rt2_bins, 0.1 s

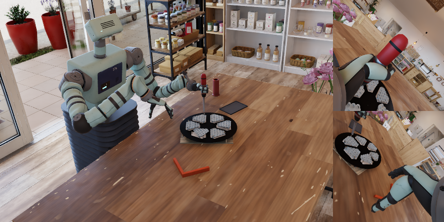R 542 -100 217, 1 0 -100, 82 57 1, 81, tips 13 -11 103, 18 87 105, 3 89 105. L 577 239 205, 64 -77 0, -76 -64 8, 0, tips 29 -53 86, 17 -30 58, 5 -30 57. Base. Camera 1442 -1170 1007, -55 68 -48, 80 60 -7

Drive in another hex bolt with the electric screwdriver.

0 128 128 128 128 128 128 0 128 128 128 128 128 128 128 128 128 128 128 128 128 128 128 255 128 128 128 128 128 128 128 128 128 128 128 128
